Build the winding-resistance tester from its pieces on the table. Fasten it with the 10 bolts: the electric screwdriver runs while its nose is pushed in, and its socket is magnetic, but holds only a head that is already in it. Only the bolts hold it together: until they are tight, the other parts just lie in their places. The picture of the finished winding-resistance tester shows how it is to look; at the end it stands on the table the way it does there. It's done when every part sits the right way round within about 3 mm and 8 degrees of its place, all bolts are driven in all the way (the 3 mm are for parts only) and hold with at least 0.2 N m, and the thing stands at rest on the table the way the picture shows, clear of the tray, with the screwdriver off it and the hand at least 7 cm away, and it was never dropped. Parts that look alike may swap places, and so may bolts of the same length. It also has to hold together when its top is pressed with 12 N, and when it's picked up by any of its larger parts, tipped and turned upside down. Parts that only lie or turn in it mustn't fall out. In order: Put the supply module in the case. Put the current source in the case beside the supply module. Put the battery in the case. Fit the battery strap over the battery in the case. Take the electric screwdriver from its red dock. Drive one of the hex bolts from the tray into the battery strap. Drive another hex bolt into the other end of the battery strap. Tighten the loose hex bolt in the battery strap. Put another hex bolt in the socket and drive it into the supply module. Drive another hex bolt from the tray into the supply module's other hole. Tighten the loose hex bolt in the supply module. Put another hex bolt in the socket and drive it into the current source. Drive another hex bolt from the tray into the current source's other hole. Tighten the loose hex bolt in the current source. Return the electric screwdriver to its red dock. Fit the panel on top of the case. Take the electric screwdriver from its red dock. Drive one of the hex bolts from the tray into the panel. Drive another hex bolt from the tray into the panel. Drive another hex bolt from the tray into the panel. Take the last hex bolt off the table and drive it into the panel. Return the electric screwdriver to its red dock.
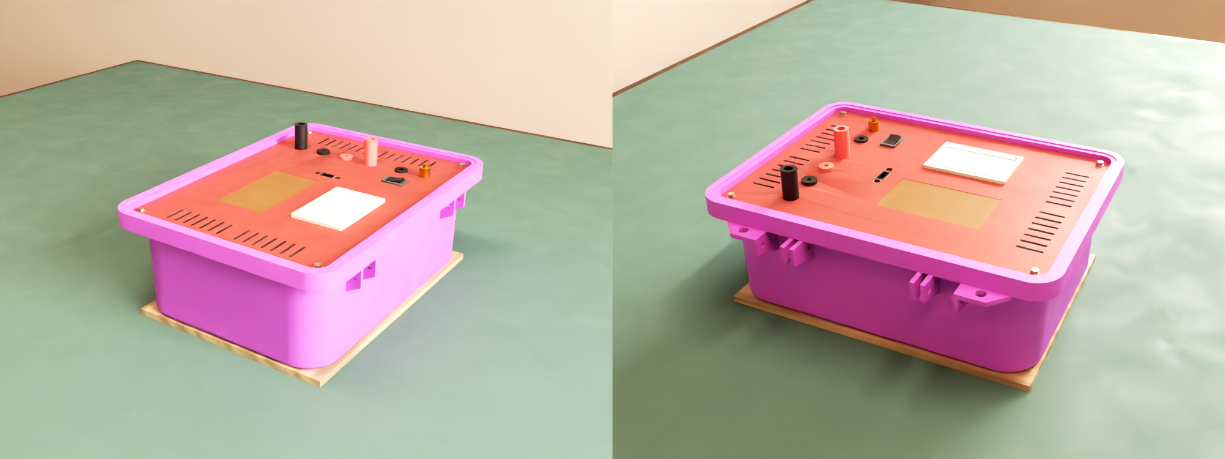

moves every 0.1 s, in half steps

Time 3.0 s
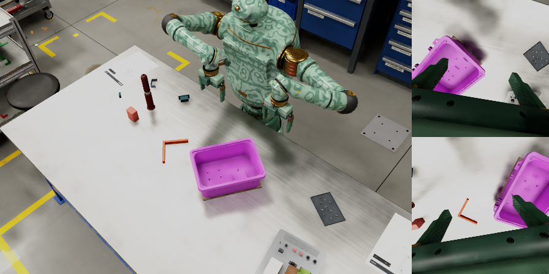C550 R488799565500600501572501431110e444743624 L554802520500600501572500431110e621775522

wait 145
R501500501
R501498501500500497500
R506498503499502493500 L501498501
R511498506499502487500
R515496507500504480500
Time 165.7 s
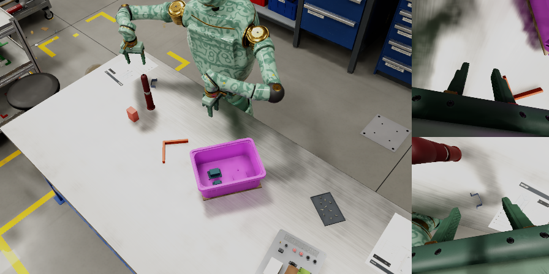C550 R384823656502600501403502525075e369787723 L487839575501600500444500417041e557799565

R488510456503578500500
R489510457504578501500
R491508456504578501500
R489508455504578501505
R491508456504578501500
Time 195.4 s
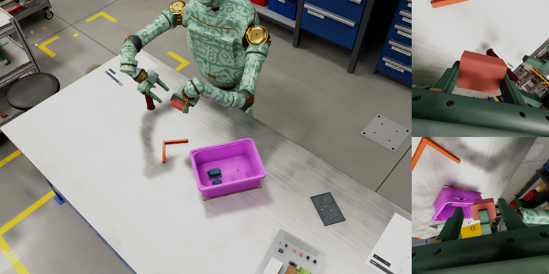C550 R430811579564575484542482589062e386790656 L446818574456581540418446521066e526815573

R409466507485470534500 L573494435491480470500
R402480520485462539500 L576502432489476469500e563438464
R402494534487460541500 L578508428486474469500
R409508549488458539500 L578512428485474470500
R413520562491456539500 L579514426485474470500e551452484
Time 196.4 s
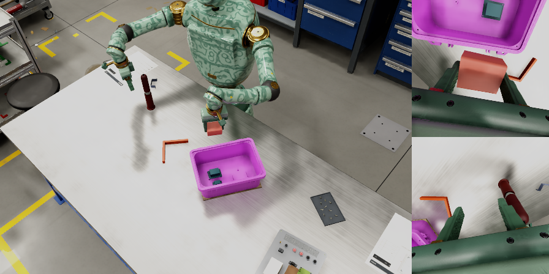C550 R385816607508600497467506594062e374786676 L489825533496600503402497482066e552795563

R463552589504476518500 L572530436492490491500
R470550590504486510500 L572532439
R474550592504494504500 L569534439499498499500
R480550594 L566540442499500499500e507532510
R486548595 L560550447
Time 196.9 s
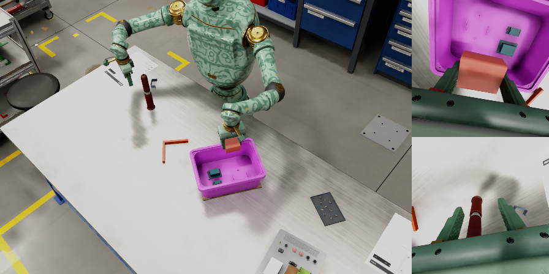C550 R376830630499600499456500590062e369795700 L508834516501600500403501478066e557800565

R490544590 L552554456
R492538580 L539552465
R495528561e507508565 L523544478
R497518540 L510530490
R498510521 L503516497
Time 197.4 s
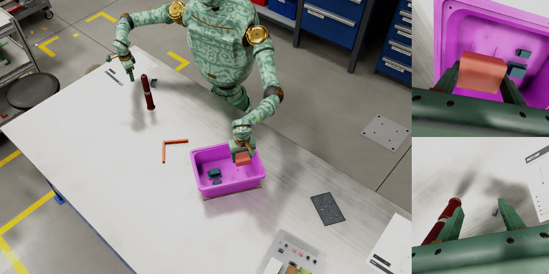C550 R374839649499600499456500590062e370797719 L518847508501600500403501478066e557806567

hold
R500500503500500500500
R501500501
hold
hold
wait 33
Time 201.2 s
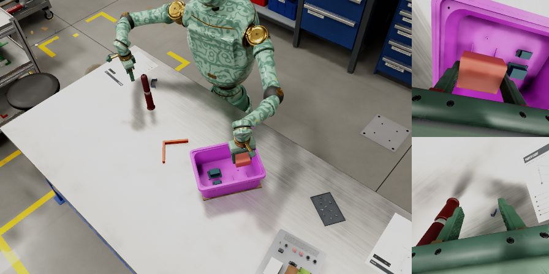C550 R374839650500600500456500590062e370797720 L518848508501600499402501478066e557807567

L500502500
L499510499
L496522496
L494534494
L494546494
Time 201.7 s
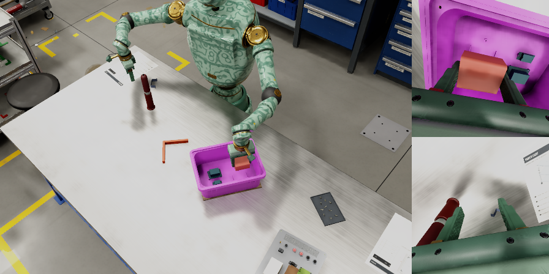C550 R374839650500600500456500590062e370797720 L517853507501600500402501478066e555808568

L497556497
L499558499
L500554497
L501546499
L501536501
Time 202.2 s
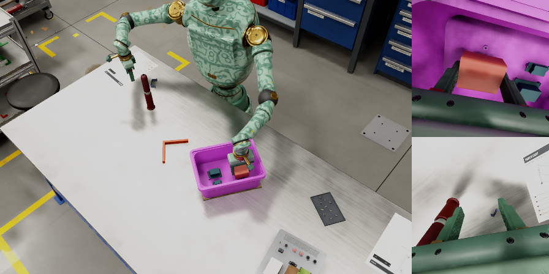C550 R374839650500600500456500590062e370797720 L516869506501600500402501478066e551813569

L500522503
L500510503
L499504501
L499500501
hold
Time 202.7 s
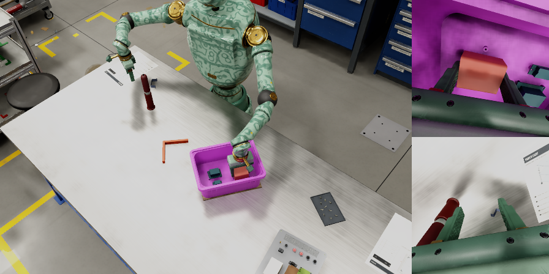C550 R374839650500600500456500590062e370797720 L516871506501600499402501478066e551814570

hold
hold
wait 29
L501498501501500496500
L501498501502500493500
L500500503502500490500
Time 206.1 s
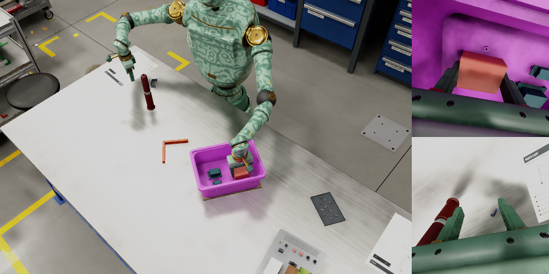C550 R374839650500600500456500590062e370797720 L516871506504600500403504478066e549814569

L501500501502500490500
L500500500502500493500
L497502500502500493500
hold
L497498500
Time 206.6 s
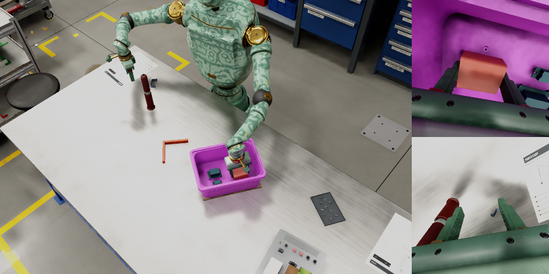C550 R374839650500600500456500590062e370797720 L516872506511599502403511478066e545813569

L497498500500500503500
L497498500499500504500
L500498500497500506500
L501500501498500507500
L501502501498500510500
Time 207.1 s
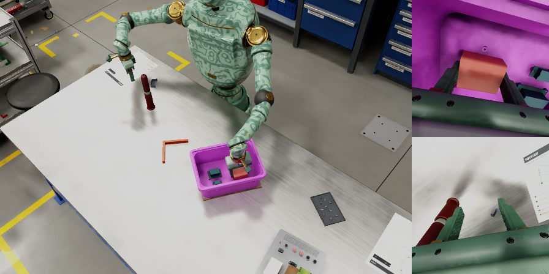C550 R374839650500600500456500590062e370797720 L515872506506600500403506478066e547813569

L501502501498500510500
L501502501498500507500
L503502500499500504500
L501504501
L501502501
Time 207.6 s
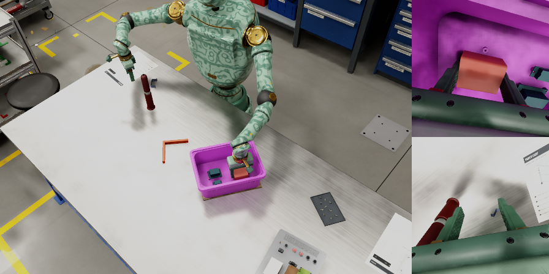C550 R374839650500600500456500590062e370797720 L516874506501600499402501478066e550815570

hold
L500500500
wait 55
R500500500500500500505 L501500501500500500514
R506506500 L501500501500500500510
R513514499500502497503
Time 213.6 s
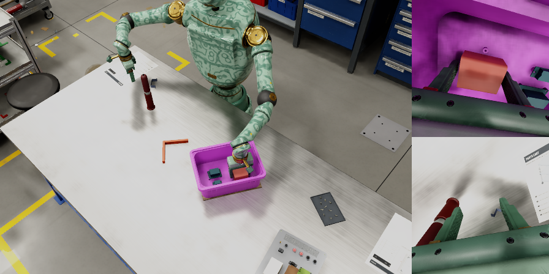C550 R375840650500600500456500590071e370798720 L516874506501600499402500478076e550815570

R515526504500506486500 L500490500
R515538513502512476509 L500480500
R511546528505518462500 L500460500
R506548544508524448506 L503442500
R502544559511528439500 L501428501
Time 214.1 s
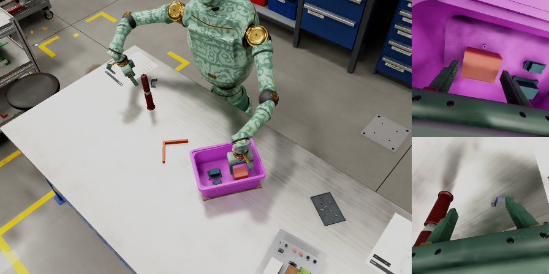C550 R378852657534594502473508596085e372800726 L516864506501600499402501478076e552813569

R500538569514530437500 L498418507
R502536571517528439500 L493418521
R506538569516522448500 L487426538
R515536561513514462500 L476440556
R520532547510510473505 L466454574
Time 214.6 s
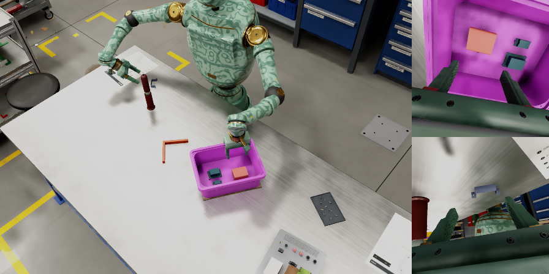C550 R380862674573568502496502600085e374801732 L512845515501600498402500478076e558808568

R521526530506504486500 L462472590503504500500
R515518516503500494497 L459486601503510500500
R510508507 L459492604503520500500
L457494603503532500500
L457494603504544499500
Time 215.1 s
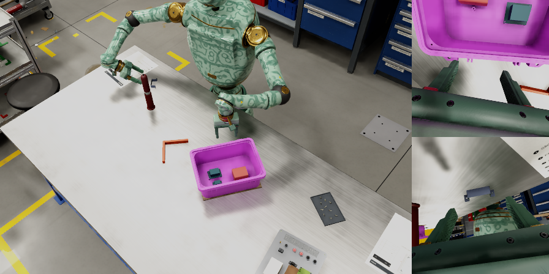C550 R383865678577564502497500600088e375802733 L500841542501600498400501497076e565807569

R500500500 L457494603506552500500
L457492603504554501500
L457492603501554501500
L462494593503552500500
L468496579503546500500
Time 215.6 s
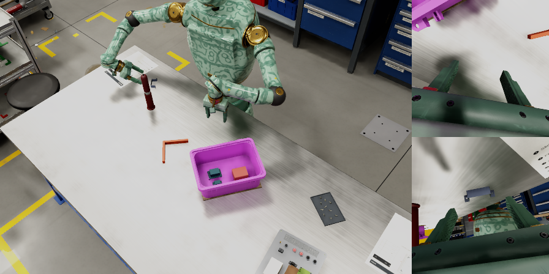C550 R383865678576564502497500600088e375802733 L490840566500600499408501540076e560807568

L475494558503534500500
L484494541503522500500
L491496522500510500500
hold
hold
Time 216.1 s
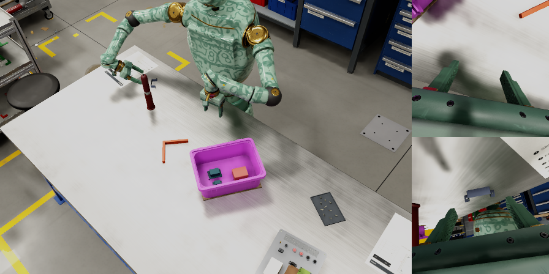C550 R383865677576564502497500600088e375802733 L486839575500600499417501556076e555807567

hold
hold
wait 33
R503502500500502500496
R508506500
R517510500500504500493
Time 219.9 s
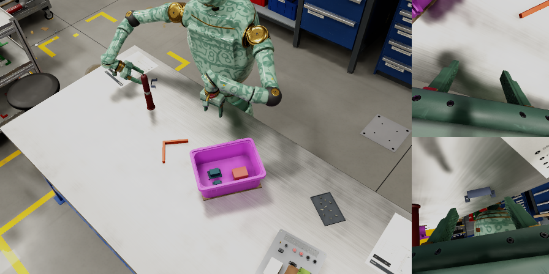C550 R383866677576564502498500600084e375802733 L486839575500600499417501556076e555807567

R527518499500506500500
R533524499500508500495
R535528502500508500500
R535528502499506501500
R534526501
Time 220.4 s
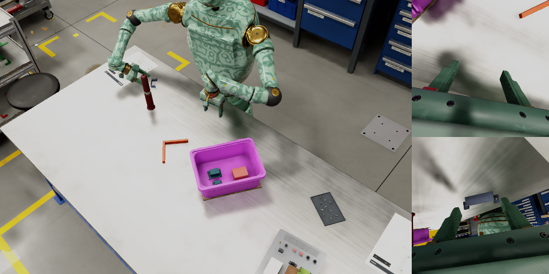C550 R391872677576564497503500600072e376803736 L486839575500600499417501556076e555807567

R528522498
R523516498
R517512500
R511506500
hold
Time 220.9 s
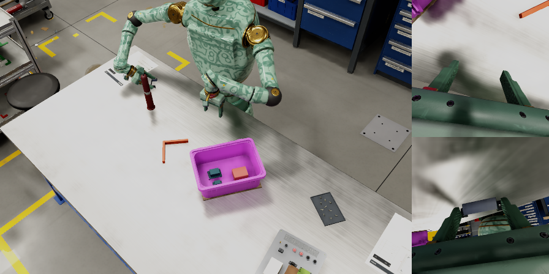C550 R397877677576565496504501600072e377805737 L486839575500600499417501556076e555807567

R500500500
R500500500500500500482
hold
hold
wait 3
R500496500
